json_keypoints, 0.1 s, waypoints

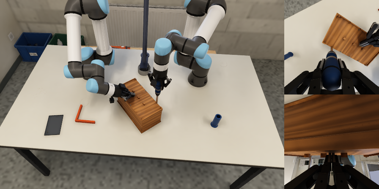R 381 -56 171, -33 72 -61, -91 -42 -1, 2. L 417 108 311, 1 -1 -100, -38 -93 0, 34. Camera 1195 72 1197, -62 -5 -78, -8 100 0
{"right": {"points": [420.7, -141.9, 244.5, 390.9, -51.2, 171.0, 371.3, -60.4, 170.8]}, "left": {"points": [415.2, 109.1, 430.8, 406.7, 83.2, 310.9, 427.0, 132.8, 310.7]}}

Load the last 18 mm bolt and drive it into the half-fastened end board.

{"right": {"points": [420.8, -141.3, 243.6, 390.5, -51.5, 169.2, 372.4, -60.0, 169.1]}, "left": {"points": [415.2, 109.0, 423.3, 408.2, 87.7, 303.4, 425.4, 128.2, 303.2]}}
